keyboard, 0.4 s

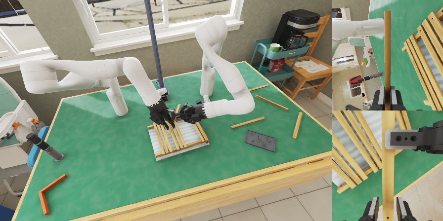R -43 569 447, 37 90 -24, 89 -42 -19, 26. L 9 594 521, -90 40 19, 36 91 -23, 6. Camera 795, -7 72 69, 100 10 0

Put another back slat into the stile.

R> x26 L> x6
